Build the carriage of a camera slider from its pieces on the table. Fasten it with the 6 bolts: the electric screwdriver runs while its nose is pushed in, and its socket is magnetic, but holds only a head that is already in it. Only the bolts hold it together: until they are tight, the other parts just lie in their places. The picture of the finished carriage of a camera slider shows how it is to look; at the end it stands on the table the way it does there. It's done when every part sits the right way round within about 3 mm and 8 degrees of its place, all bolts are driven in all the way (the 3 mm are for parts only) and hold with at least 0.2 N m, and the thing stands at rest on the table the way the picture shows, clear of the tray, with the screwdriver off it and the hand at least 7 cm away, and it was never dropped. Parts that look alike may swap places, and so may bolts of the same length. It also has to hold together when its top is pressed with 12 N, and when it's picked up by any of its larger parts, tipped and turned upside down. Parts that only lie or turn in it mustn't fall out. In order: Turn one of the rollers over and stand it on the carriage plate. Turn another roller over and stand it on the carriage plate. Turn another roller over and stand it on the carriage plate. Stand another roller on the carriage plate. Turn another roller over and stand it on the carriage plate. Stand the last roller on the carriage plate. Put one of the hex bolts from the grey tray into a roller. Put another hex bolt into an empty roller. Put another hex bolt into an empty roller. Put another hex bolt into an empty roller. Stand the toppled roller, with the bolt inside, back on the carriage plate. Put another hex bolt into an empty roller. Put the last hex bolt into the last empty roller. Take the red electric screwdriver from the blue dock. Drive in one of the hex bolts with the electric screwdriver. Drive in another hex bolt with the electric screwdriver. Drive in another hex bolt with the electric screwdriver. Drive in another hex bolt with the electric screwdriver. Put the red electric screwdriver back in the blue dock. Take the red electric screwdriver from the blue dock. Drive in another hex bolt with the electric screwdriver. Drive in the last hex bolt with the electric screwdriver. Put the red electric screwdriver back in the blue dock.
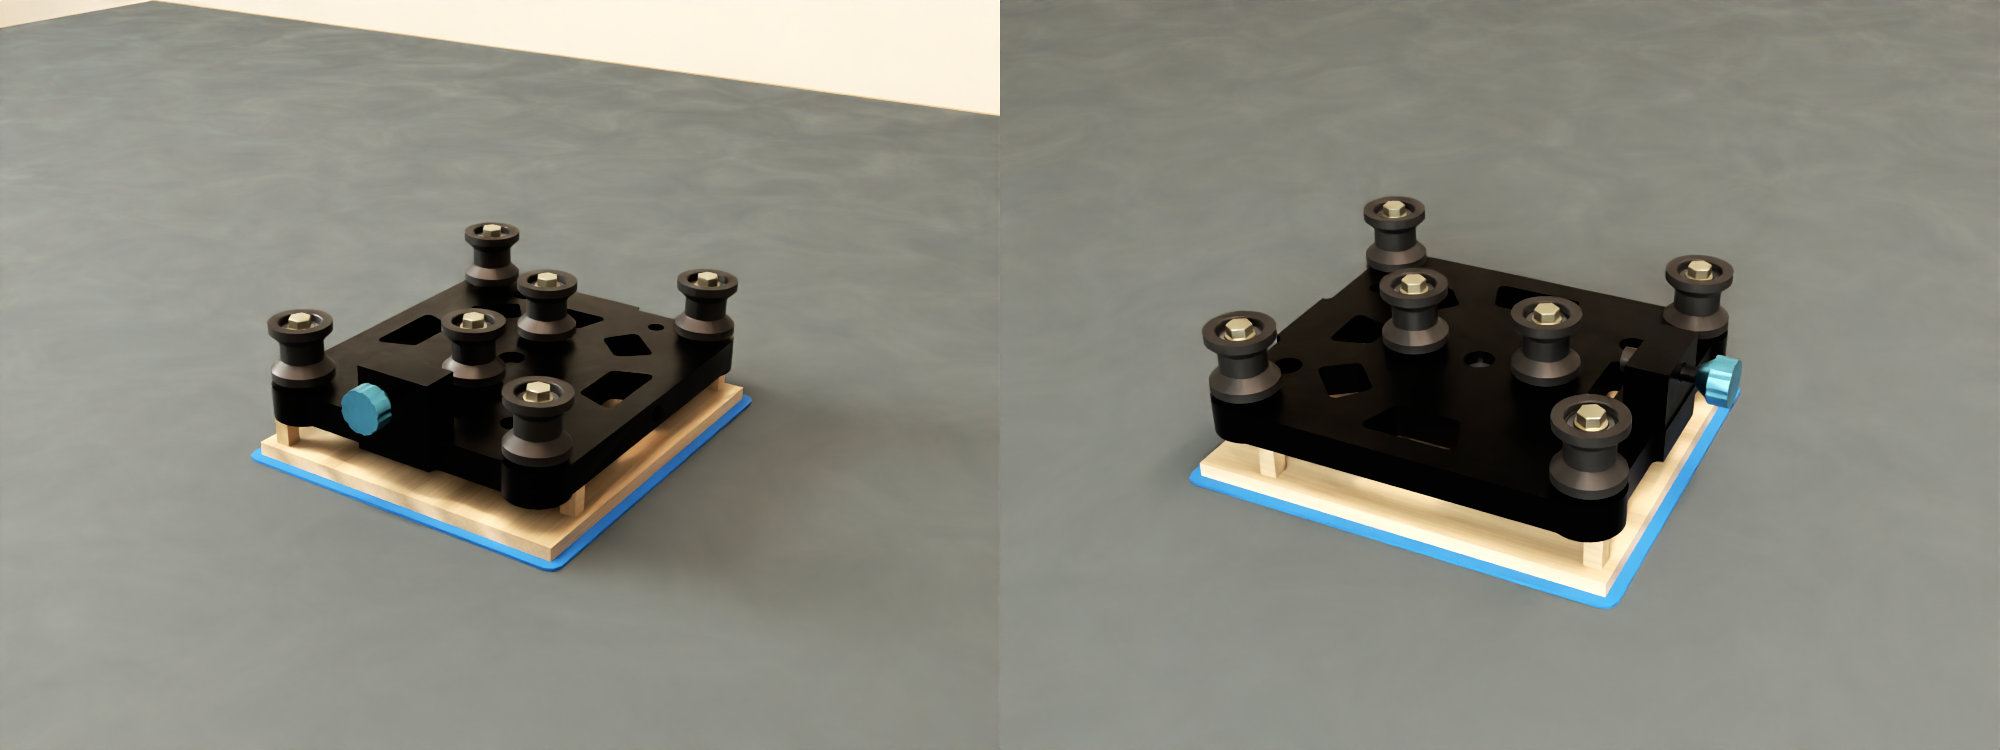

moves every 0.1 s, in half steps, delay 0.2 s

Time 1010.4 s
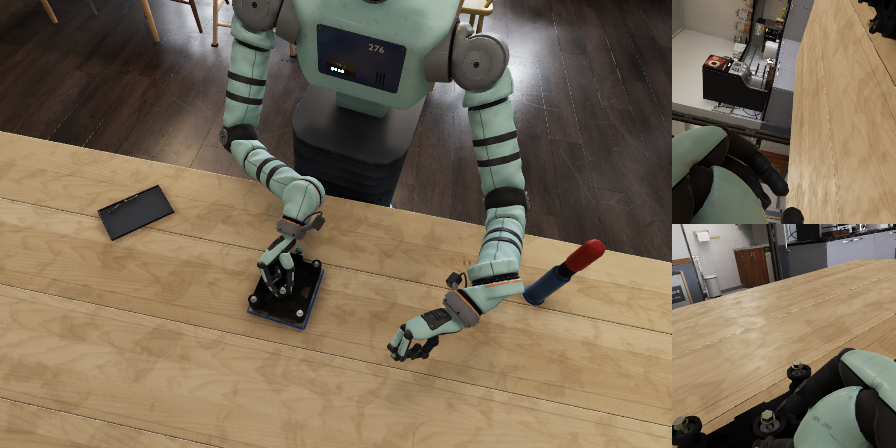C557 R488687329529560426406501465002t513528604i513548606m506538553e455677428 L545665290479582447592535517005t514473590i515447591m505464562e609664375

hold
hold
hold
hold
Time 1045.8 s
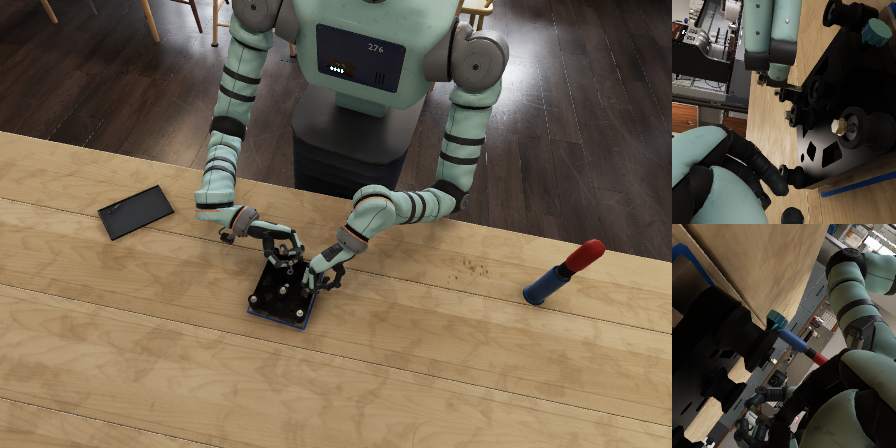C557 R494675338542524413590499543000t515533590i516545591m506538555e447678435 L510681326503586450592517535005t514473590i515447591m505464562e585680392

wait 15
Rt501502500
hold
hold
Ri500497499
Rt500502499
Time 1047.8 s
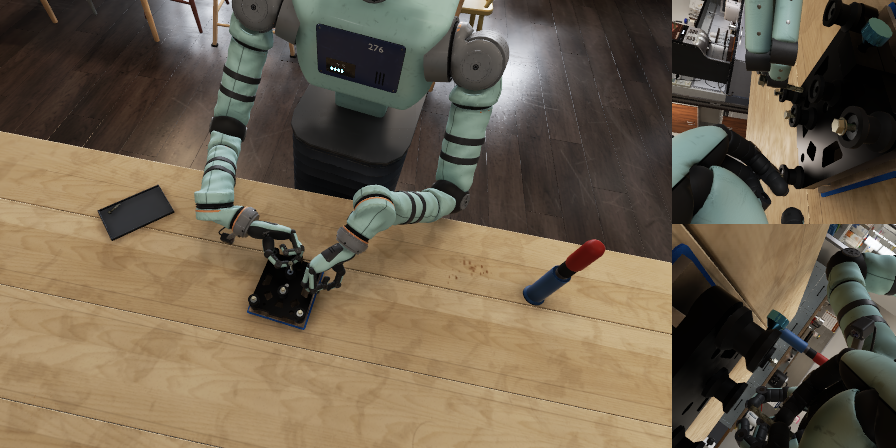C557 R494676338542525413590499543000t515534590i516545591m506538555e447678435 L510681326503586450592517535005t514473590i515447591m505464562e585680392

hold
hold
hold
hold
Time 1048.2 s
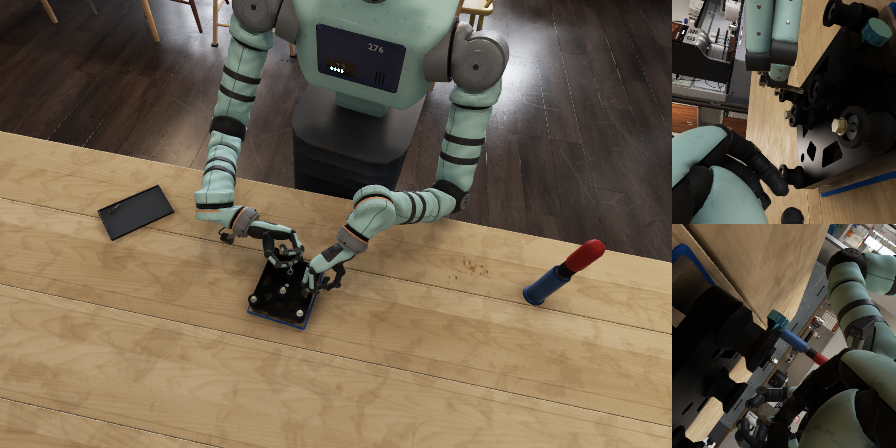C557 R494676338542525413590499543000t515533590i516545591m506538555e447678435 L510681326503586450592517535005t514473590i515447591m505464562e585680392

R499500503501500502500
R499502503
R499502503500500504500e506500498
R499504503501500506500
R501504502 L501498502
R501502502501500502500
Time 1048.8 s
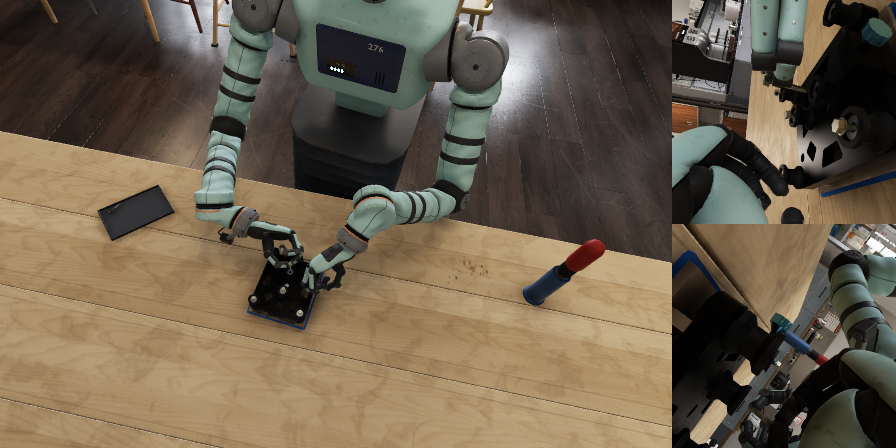C557 R494676338542525413590500543000t515533590i516545591m506538555e448678435 L510681326503586450592517535005t514473590i515447591m505464562e585680392

hold
hold
hold
hold
hold
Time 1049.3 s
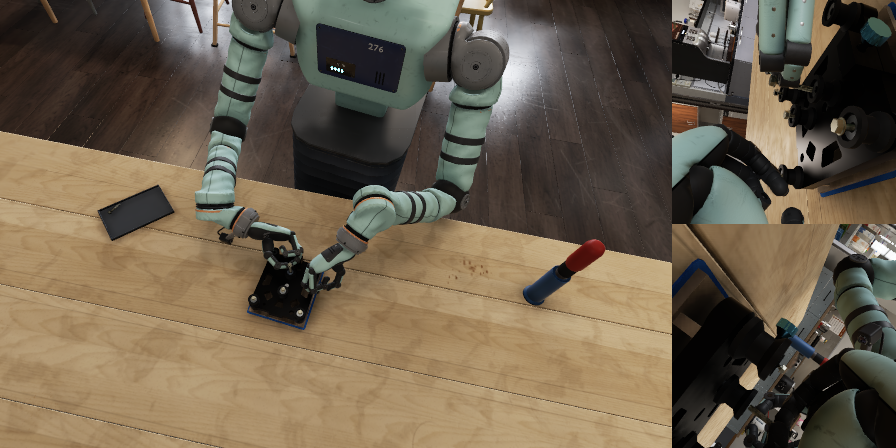C557 R493678338541527413590502543000t515533590i516545591m506538555e448678435 L510681326503586450592517535005t514473590i515447591m505464562e585680392

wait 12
Rt499503499
hold
hold
Ri501497498
hold
hold
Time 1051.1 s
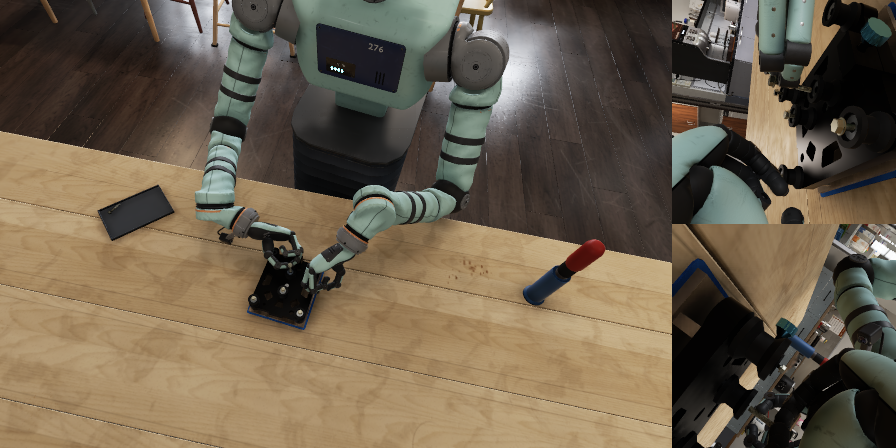C557 R493678338541527413590502543000t515534590i516545591m506538555e448678435 L510681326503586450592517535005t514473590i515447591m505464562e585680392

hold
hold
hold
hold
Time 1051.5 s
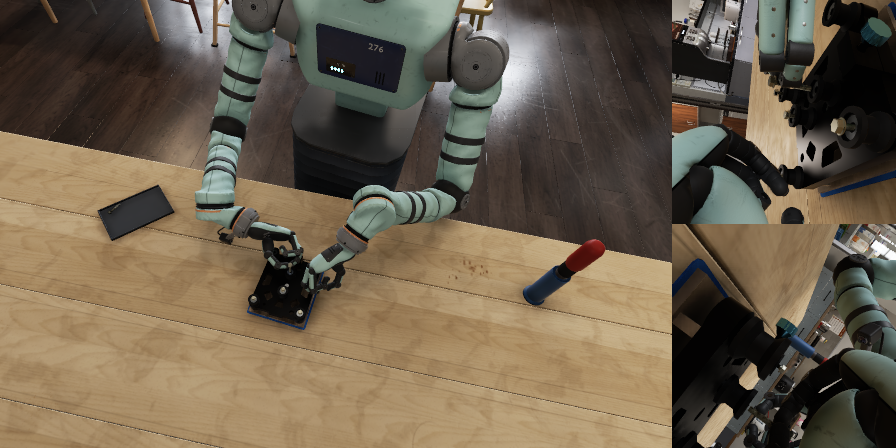C557 R493678338541527413590502543000t515534590i516545591m506538556e448678435 L510681326503586450592517535005t514473590i515447591m505464562e585680392

hold
Rt501502498
hold
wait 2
Rt500503499
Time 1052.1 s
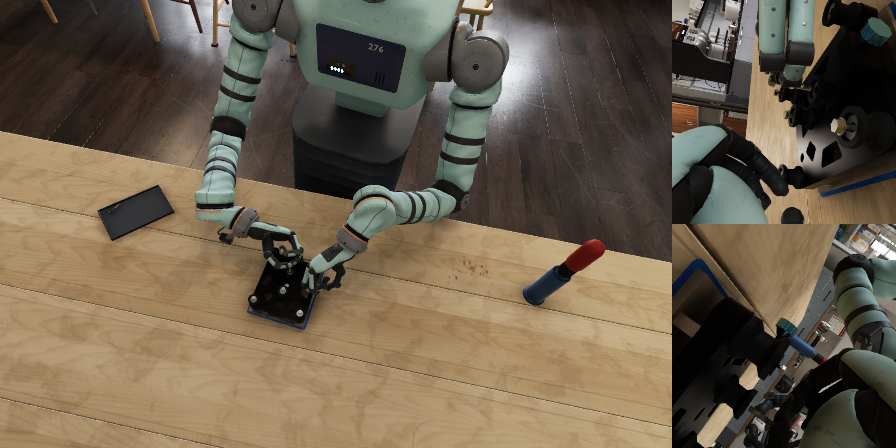C557 R493678338541527413590502543000t515533590i516545591m506538556e448678435 L510681326503586450592517535005t514473590i515447591m505464562e585680392

hold
hold
hold
hold
hold
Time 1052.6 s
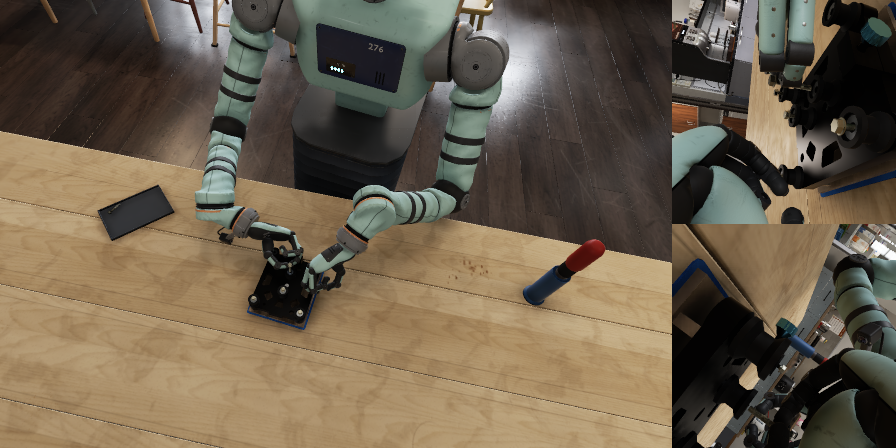C557 R493678338541527413590502543000t515533590i516545591m506538556e448678435 L510681326503586450592517535005t514473590i515447591m505464562e585680392

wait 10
Rt501503499
hold
hold
hold
hold
hold
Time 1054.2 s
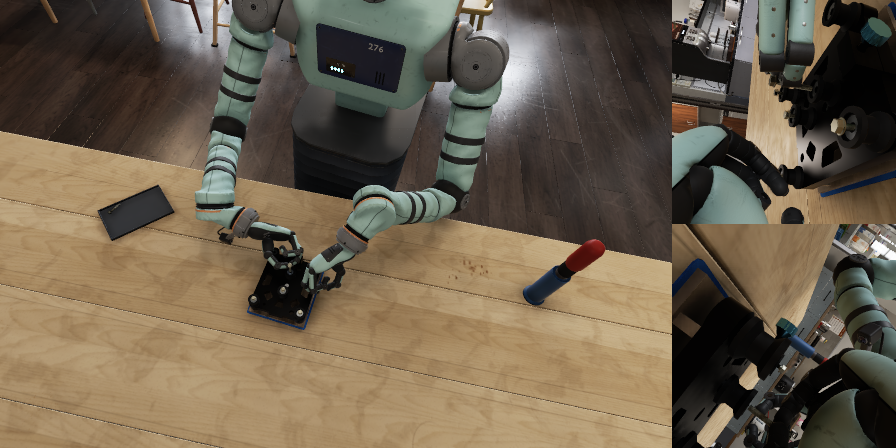C557 R493678338541527413590502543000t515533590i516545591m506538556e448678435 L510681326503586450592517535005t514473590i515447591m505464562e585680392

R501498502
R502500504
R502502504
R502502504
R501502502
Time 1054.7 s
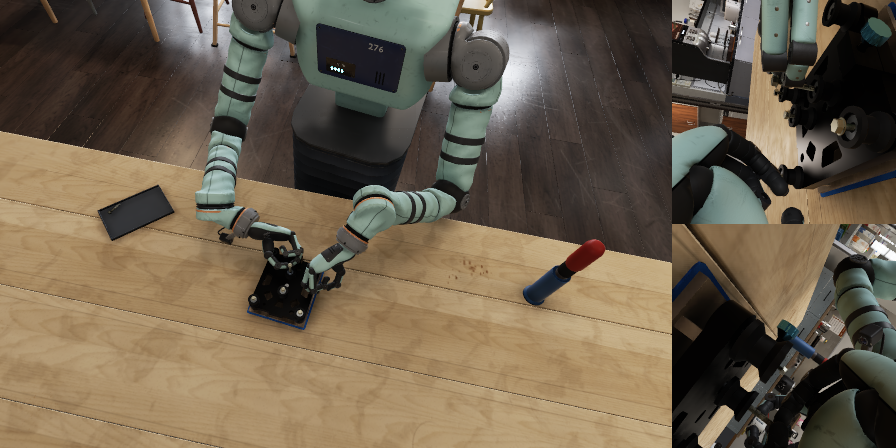C557 R493678339541527413590502543000t515533590i516545591m506538556e448678436 L510681326503586450592517535005t514473590i515447591m505464562e585680392

R501502502
Rt500503498
Ri500498499
hold
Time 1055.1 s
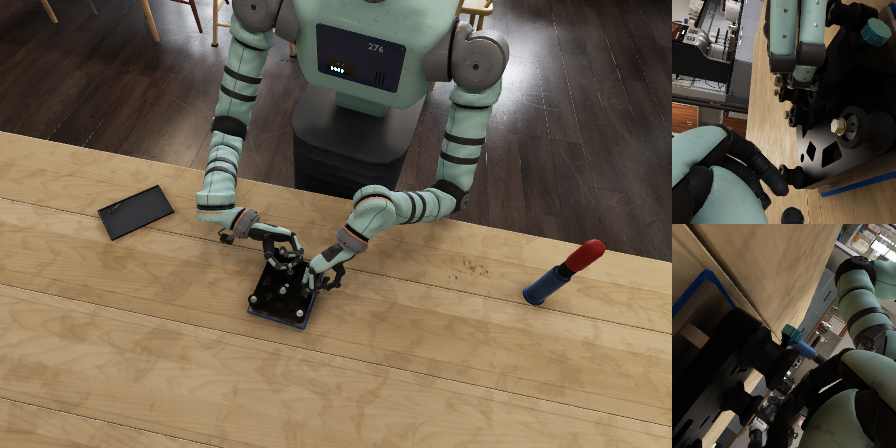C557 R493679339541527413590502543000t515533591i516545591m506538556e448678436 L510681326503586450592517535005t514473590i515447591m505464562e585680392

hold
hold
hold
hold
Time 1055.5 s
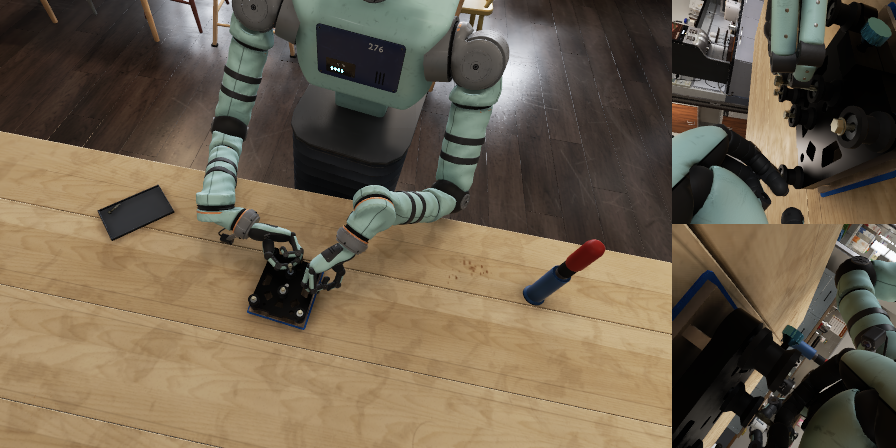C557 R493679339541527413590502543000t515533590i516545591m506538556e448678436 L510681326503586450592517535005t514473590i515447591m505464562e585680392

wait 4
R501498502
hold
hold
hold
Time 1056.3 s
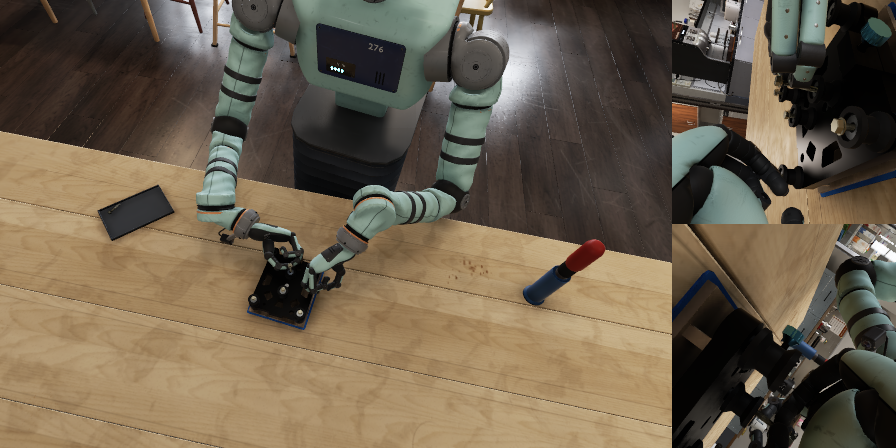C557 R493679339541527413590502543000t515533590i516545591m506538556e448678436 L510681326503586450592517535005t514473590i515447591m505464562e585680392

hold
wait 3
Rt501503498
hold
hold
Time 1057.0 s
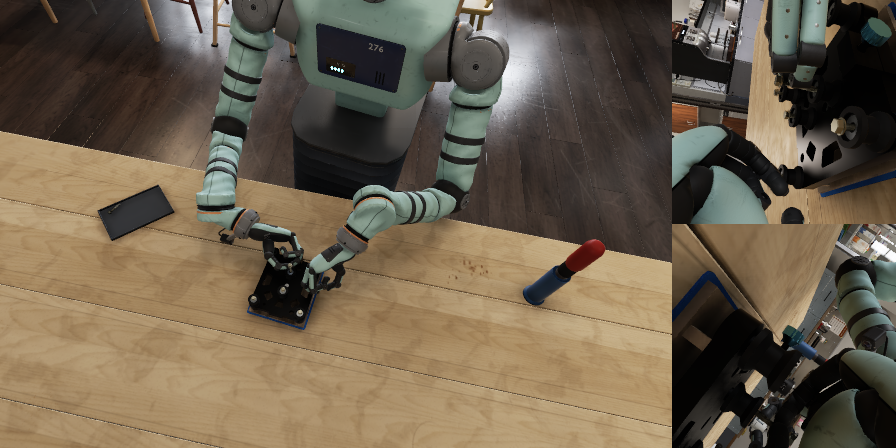C557 R493679339541527413590502543000t515533590i516545591m506538556e448678436 L510681326503586450592517535005t514473590i515447591m505464562e585680392

hold
hold
hold
hold
hold
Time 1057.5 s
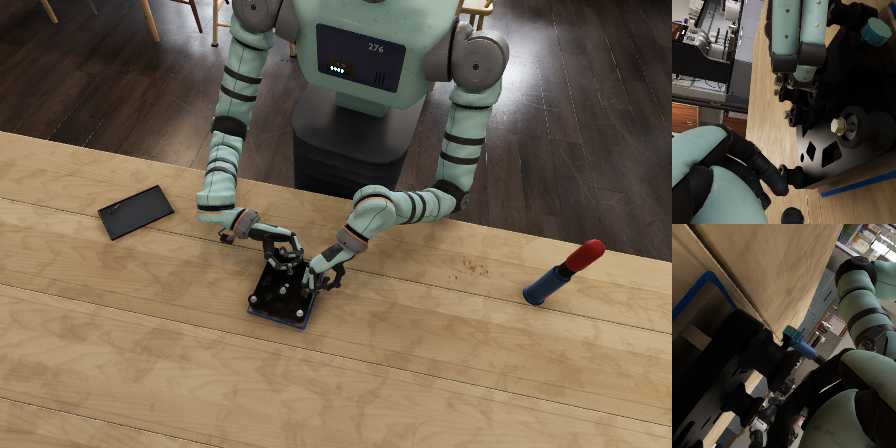C557 R493679339541527413590502543000t515533590i516545591m506538556e448678436 L510681326503586450592517535005t514473590i515447591m505464562e585680392

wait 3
R501494502
R501492502499500503500
R501492502499500507500
R501492502498500510500
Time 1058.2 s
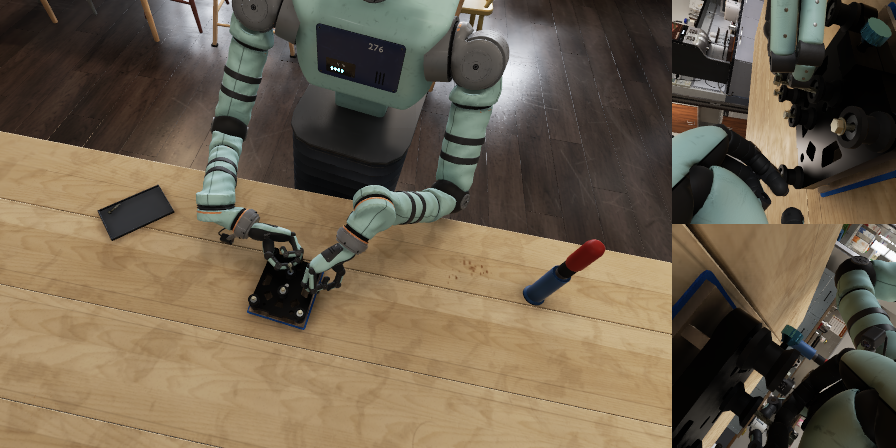C557 R493679339541527413590502543000t515533590i516545591m506538556e448678436 L510681326503586450592517535005t514473590i515447591m505464562e585680392

R501494502498500510500
R501496502499500507500
hold
R501496502
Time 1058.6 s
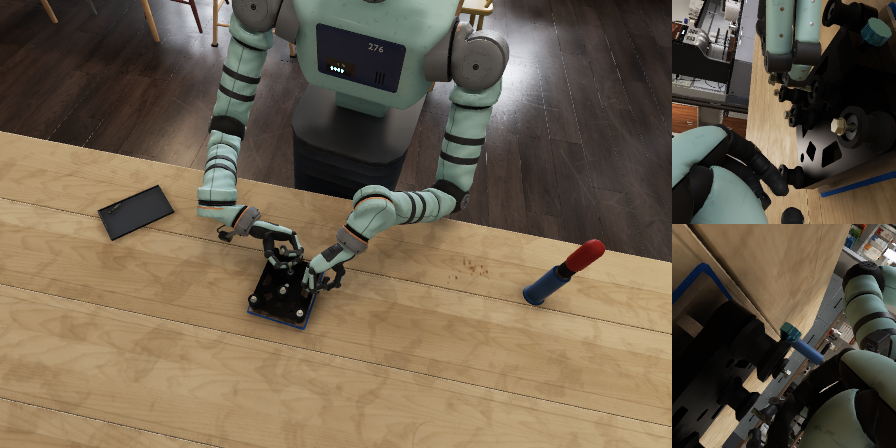C557 R493678339539528413590509543000t515533590i516545591m506538556e447678436 L510681326503586450592517535005t514473590i515447591m505464562e585680392

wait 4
R501498502498500501500
hold
hold
hold
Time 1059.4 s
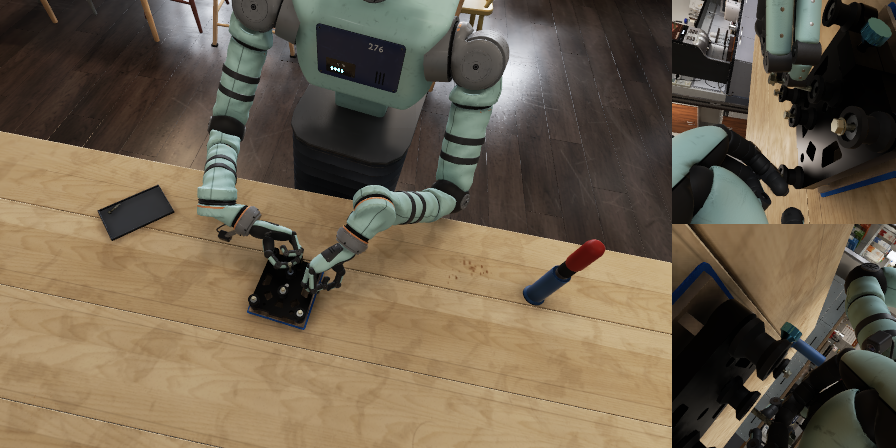C557 R493678339539529413590509543000t515533590i516545591m506538556e447677436 L510681326503586450592517535005t514473590i515447591m505464562e585680392

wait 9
Rt500504498
hold
hold
hold
hold
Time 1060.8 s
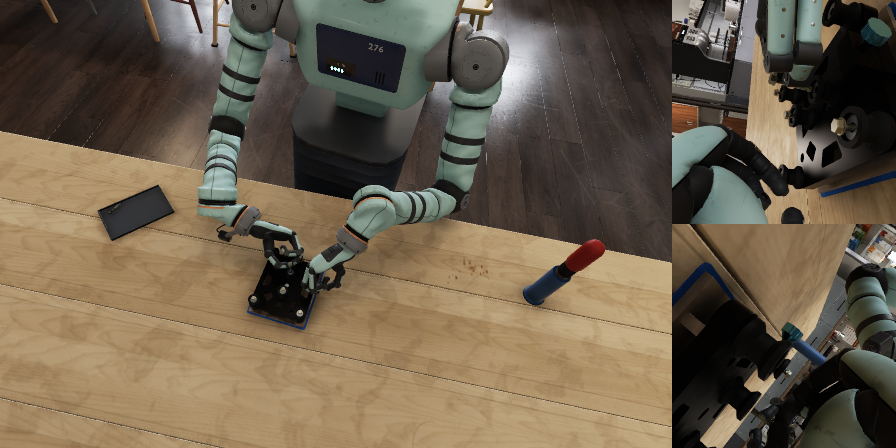C557 R493678339539528412590510543000t515533590i516545591m506538556e447677436 L510681326503586450592517535005t514473590i515447591m505464562e585680392

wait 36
R501498502
R502500504
R502502504
R501502502
R501504502
R501504502
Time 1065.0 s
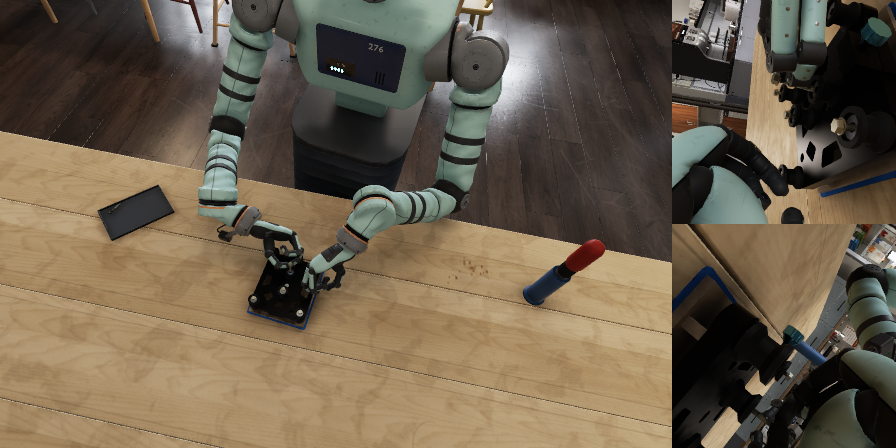C557 R493679339539528412590510543000t515533590i516545591m506538556e447678436 L510681326503586450592517535005t514473590i515447591m505464562e585680392

hold
hold
hold
hold
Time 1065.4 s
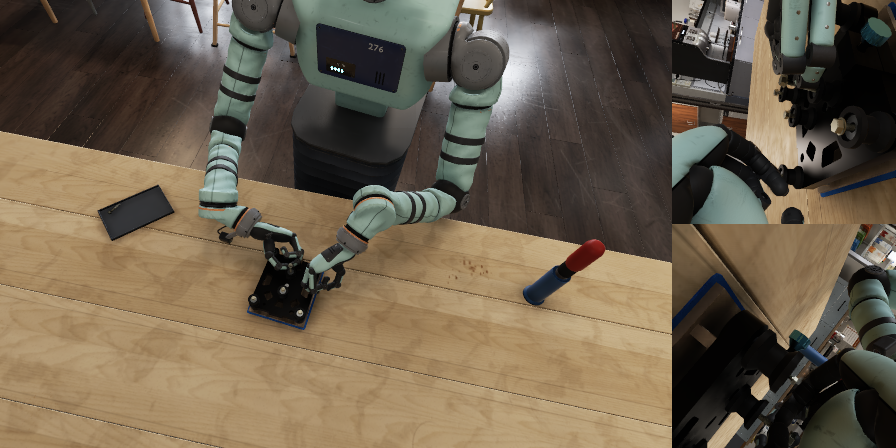C557 R493680339539528412590510543000t515533590i516545591m506538556e447678436 L510681326503586450592517535005t514473590i515447591m505464562e585680392

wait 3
R501498502
hold
R501500502
R501504502
R500504500
R500502500
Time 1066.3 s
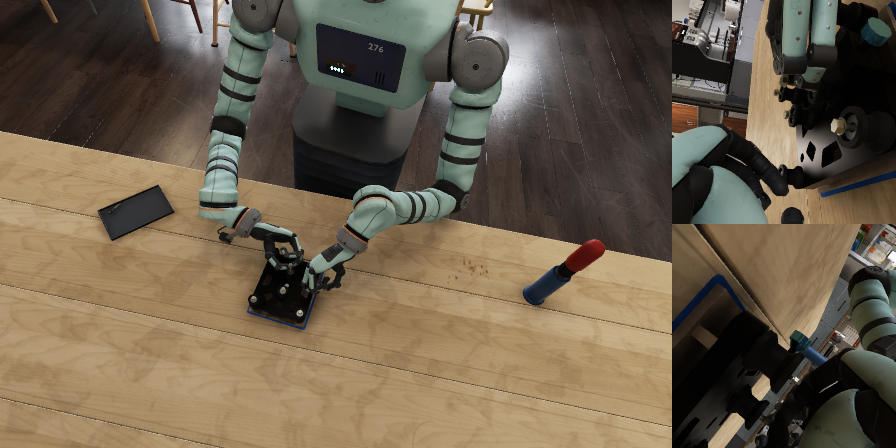C557 R493680339539528412590510543000t515533590i516545591m506538556e447678436 L510681326503586450592517535005t514473590i515447591m505464562e585680392

hold
hold
hold
hold
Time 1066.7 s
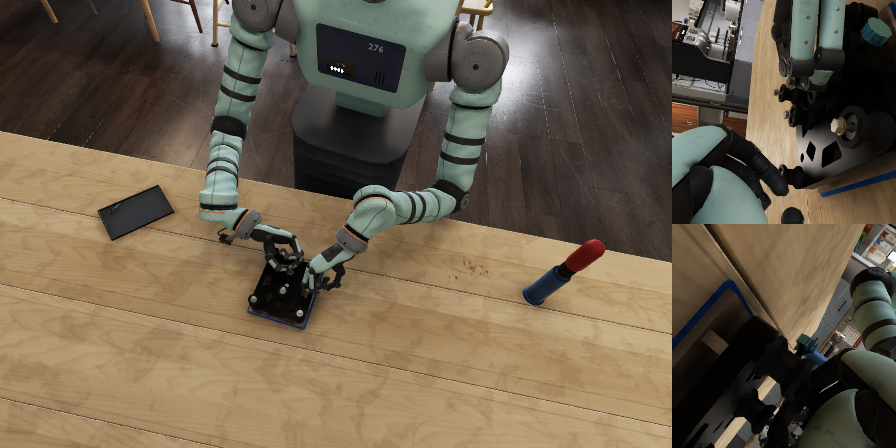C557 R493682339539528412590510543000t515533590i516545591m506538556e448678436 L510681326503586450592517535005t514473590i515447591m505464562e585680392

hold
Ri500498500
Rt500503498
Rt500502499i500499500
Rt500501499
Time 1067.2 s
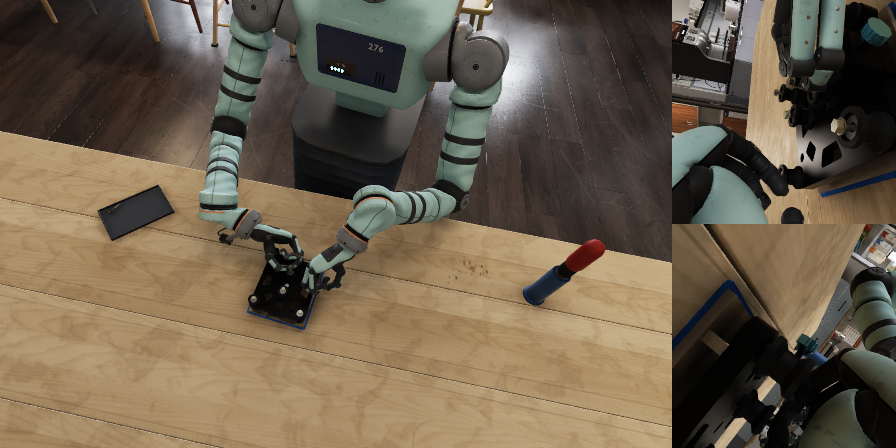C557 R493682339539528412590510543000t515533590i516545591m506538556e448678436 L510681326503586450592517535005t514473590i515447591m505464562e585680392

Rt500499500i500500499
Rt500498500i500501499
hold
Rt500499500i500502500m500500502
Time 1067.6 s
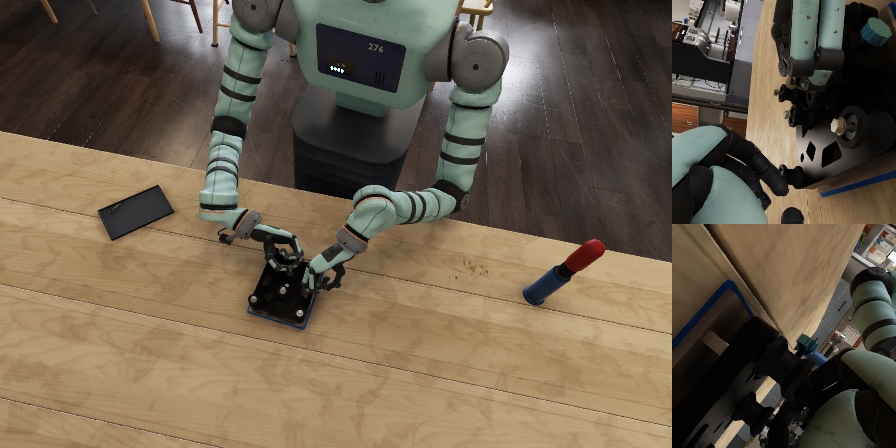C557 R493682339539528412590510543000t515533590i516545592m506538556e448678436 L510681326503586450592517535005t514473590i515447591m505464562e585680392

Rt500498500i500503500m500499503
Ri500503501m500499504
Rm499499504
Rm499500503
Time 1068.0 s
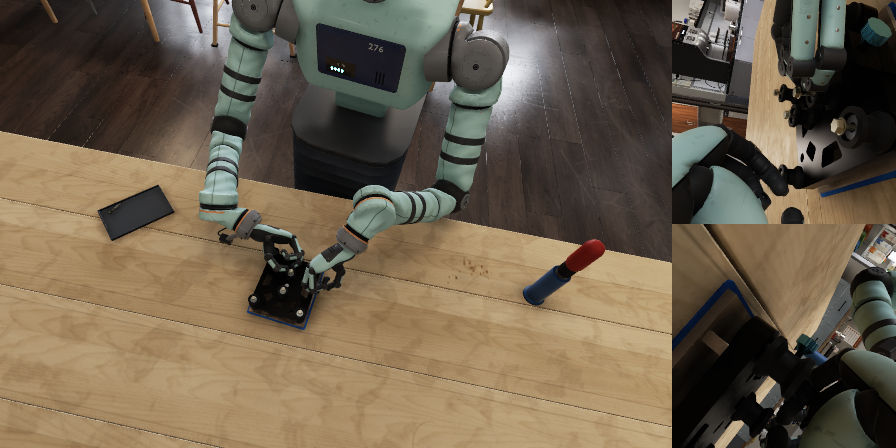C557 R493682339539528412590510543000t515531590i516548591m506537558e448678436 L510681326503586450592517535005t514473590i515447591m505464562e585680392

Rm500500502
hold
Rt500498500i499501500m500500501
Ri499502500
hold
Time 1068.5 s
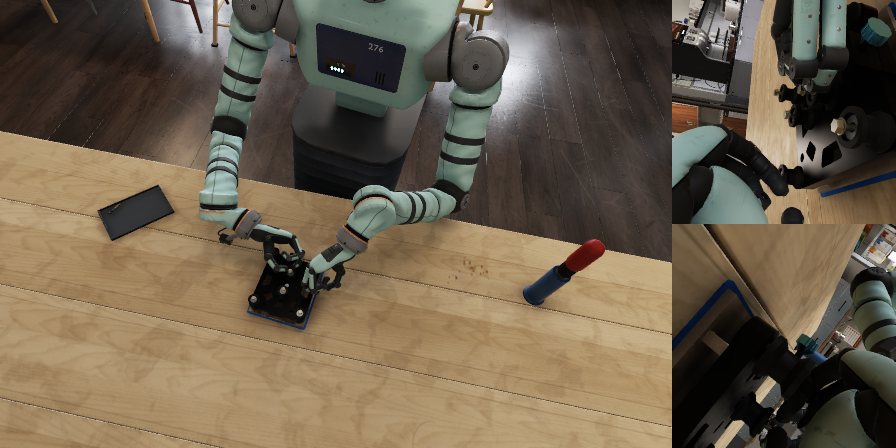C557 R493682339539528412590510543000t515530590i516549592m505536562e448678436 L510681326503586450592517535005t514473590i515447591m505464562e585680392

hold
Rt500498500i500501500
Ri500501500
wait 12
R501494502
R501492502
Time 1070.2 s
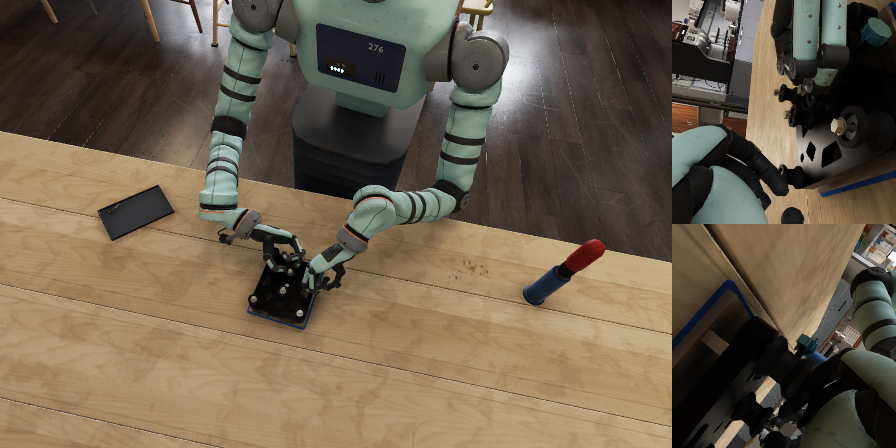C557 R493682339539528412590510543005t515527590i515552592m505536562e448678436 L510681326503586450592517535005t514473590i515447591m505464562e585680392

R501486502
R502480504
R502472504
R501466502
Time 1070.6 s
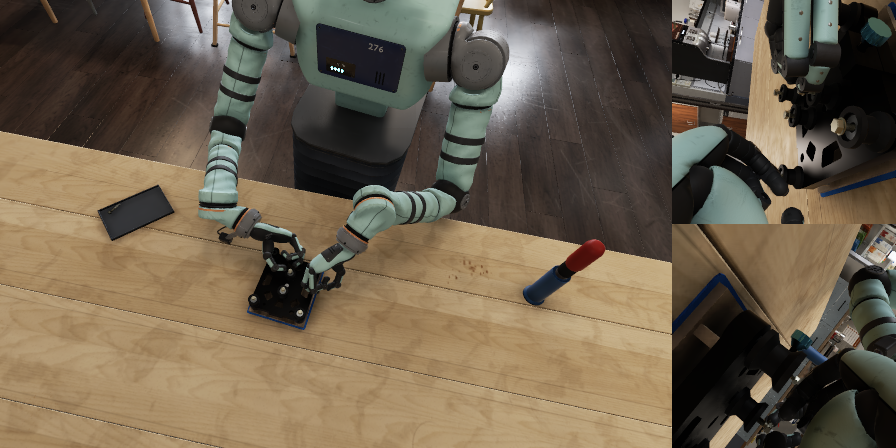C557 R493680339539528412590510543005t515527590i515552592m505536562e447678436 L510681326503586450592517535005t514473590i515447591m505464562e585680392

R501472502
R501480502
hold
hold
